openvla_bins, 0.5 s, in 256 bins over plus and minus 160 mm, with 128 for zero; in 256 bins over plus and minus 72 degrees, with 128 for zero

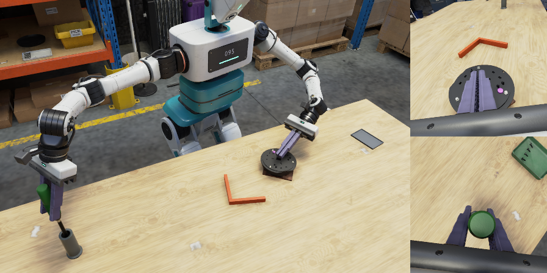R -414 202 851, -22 91 36, -82 -37 44, 30. L 293 68 1241, -64 74 -22, -71 -45 54, 3. Base. Camera 927, 0 -76 -65

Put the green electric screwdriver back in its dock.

128 163 159 128 128 128 0 128 128 128 128 128 128 13 128 128 128
